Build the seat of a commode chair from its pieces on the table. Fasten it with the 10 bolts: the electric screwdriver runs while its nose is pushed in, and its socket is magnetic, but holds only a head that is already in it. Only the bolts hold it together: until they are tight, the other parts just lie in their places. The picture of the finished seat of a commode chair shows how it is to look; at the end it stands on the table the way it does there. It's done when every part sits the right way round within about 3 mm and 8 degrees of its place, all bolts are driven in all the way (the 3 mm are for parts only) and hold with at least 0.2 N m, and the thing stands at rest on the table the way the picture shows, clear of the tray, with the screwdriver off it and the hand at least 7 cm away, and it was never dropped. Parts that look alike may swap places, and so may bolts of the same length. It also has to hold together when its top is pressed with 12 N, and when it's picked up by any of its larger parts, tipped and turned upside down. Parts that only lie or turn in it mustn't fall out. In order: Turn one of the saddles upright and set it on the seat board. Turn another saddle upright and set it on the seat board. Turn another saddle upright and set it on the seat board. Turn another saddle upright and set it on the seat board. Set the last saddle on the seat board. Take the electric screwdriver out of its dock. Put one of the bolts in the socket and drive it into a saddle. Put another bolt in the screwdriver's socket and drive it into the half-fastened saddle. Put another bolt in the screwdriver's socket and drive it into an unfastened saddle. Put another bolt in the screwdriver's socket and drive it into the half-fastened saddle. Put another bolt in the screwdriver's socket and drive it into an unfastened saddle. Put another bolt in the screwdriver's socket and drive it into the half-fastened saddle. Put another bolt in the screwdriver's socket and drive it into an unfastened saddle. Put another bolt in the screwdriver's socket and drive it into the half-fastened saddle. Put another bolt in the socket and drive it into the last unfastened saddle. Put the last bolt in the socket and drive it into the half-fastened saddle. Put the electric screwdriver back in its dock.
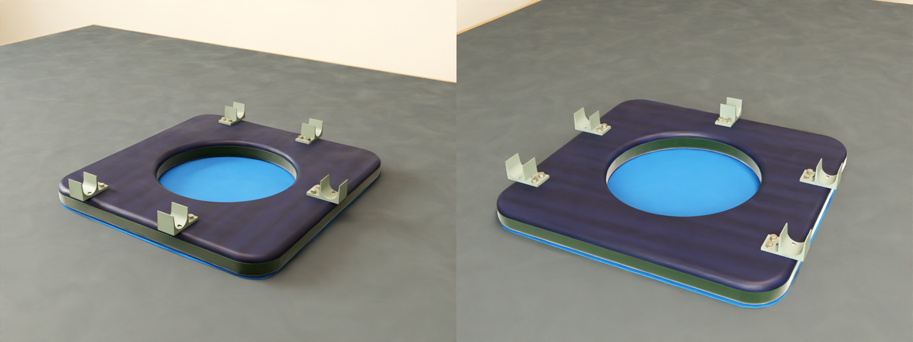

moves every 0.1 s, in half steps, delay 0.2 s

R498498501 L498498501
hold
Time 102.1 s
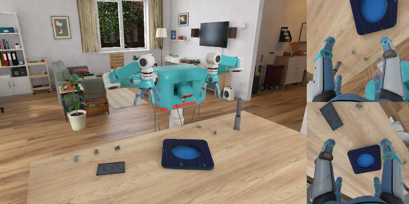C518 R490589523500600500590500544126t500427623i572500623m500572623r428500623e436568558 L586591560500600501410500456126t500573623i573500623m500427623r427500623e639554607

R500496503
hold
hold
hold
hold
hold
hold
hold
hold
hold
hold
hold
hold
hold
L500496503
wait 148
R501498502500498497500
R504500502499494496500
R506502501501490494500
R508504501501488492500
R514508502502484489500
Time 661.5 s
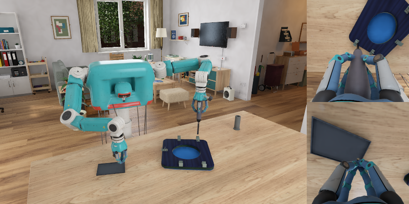C518 R455663492508600503594494465000t500496623i504500623m500506624r494500624e384614520 L568617552499600502470502405022t500517622i518500622m500482622r483500622e588552621

R531498512521564477500 Lt501469476i457498460m502543458r541498462
R531500512523566478500 Lt501469476i457498460m502543458r541498461
R530500513529564479500 Lt501469476i457498460m502543458r541498461
R530500513532564479500 Lt501469476i457498460m502543458r541498461
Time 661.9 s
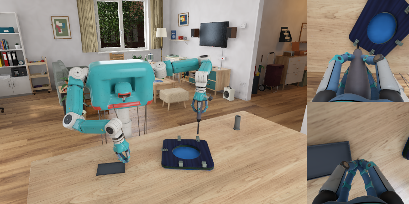C518 R461663494525596509569488429000t500496623i504500623m500506624r494500624e385619524 L568617552499600502470502405022t500517622i518500622m500482622r483500622e588552621

R531498512533562481500 Lt501469476i457498460m502543458r541498462
R531500512537560483500 Lt501469476i457498460m502543458r541498462
R531500512543558484500 Lt501469476i457498460m502543458r541498461
R530500513544554485500 Lt501469476i457498460m502543458r541498461
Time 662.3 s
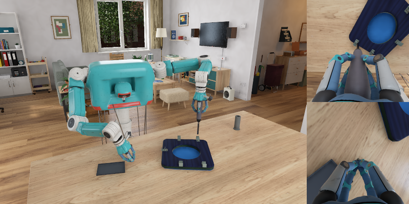C518 R469664496545588515526503404000t500496623i504500623m500506624r494500624e387625532 L568617552499600502470502405022t500517622i518500622m500482622r483500622e588552621

R527500513542550486500 Lt501469476i457498460m502543458r541498461
R523500511536542488500 Lt501469476i457498460m502543458r541498462
R519500509531532492500 Lt501469476i457498460m502543458r541498462
R512498506519518496500 Lt501469476i457498460m502543458r541498461
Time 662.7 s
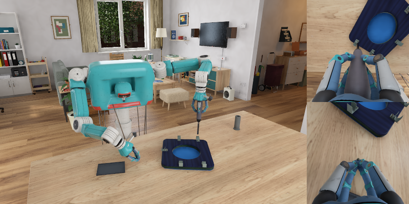C518 R476664499562576520489534406000t500496623i504500623m500506624r494500624e392630539 L568617552499600502470502405022t500517622i518500622m500482622r483500622e588552621

R505496504508508497500 Lt501469476i457498460m502543458r541498461
Lt501469476i457498460m502543458r541498461
Lt501469476i457498460m502543458r541498462
Lt501469476i457498460m502543458r541498462
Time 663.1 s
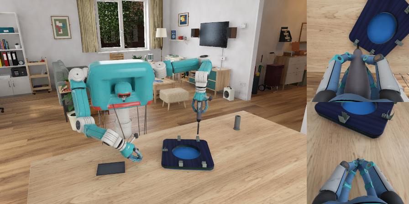C518 R478664500567571521479546414000t500496623i504500623m500506624r494500624e394631542 L568617552499600502470502405022t500517622i518500622m500482622r483500622e588552621

Lt501469476i457498460m502543458r541498461
Lt501469476i457498460m502543458r541498461
Lt501469476i457498460m502543458r541498461
Lt501469476i457498460m502543459r541498462
Lt501469476i457498460m502543459r541498462
Lt501469476i457498460m502543458r541498462
Lt501469476i457498460m502543458r541498461
Lt501469476i457498460m502543458r541498461
Lt501469476i457498460m502543459r541498462
Lt501469476i457498460m502543459r541498462
Lt501469476i457498460m502543459r541498462
Lt501469476i457498460m502543458r541498461
Lt501469476i457498460m502543458r541498461
Lt501469476i457498460m502543459r541498462
Lt501469476i457498460m502543459r541498462
Lt501469476i457498460m502543459r541498462
Lt501469476i457498460m502543458r541498461
Lt501469476i457498460m502543458r541498461
Lt501469476i457498460m502543459r541498462
Lt501469476i457498460m502543459r541498462
Lt501469476i457498460m502543459r541498462
Lt501469476i457498460m502543459r541498462
Lt501469476i457498460m502543459r541498462
Lt501469476i457498460m502543459r541498462
Lt501469476i457498460m502543459r541498462
Lt501469476i457498460m502543459r541498462
L494494499500498500500t501469476i457498460m502543459r541498462
L478494487500484503500t501469476i457498460m502543459r541498462
L457494472497466510500t501469476i457498460m502543459r541498462
L442496458498452514500t501469476i457498460m502543459r541498462
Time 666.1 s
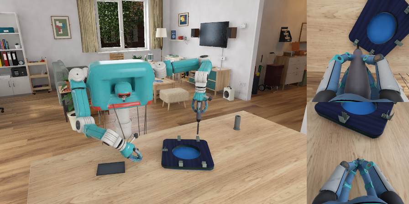C518 R478664500567571521479545413000t500496623i504500623m500506624r494500624e394631542 L566617551498600502475501403022t500517622i518500622m500482622r483500622e588553619

L430496449499444518500t501469476i457498460m502543459r541498462
L424496447500440520500t501469476i457498460m502543459r541498462e494518442
Re495498494 L422496448503438520500t501469476i457498460m502543459r541498462
L425498449505438521500t501469476i457498460m502543459r541498462e488520444
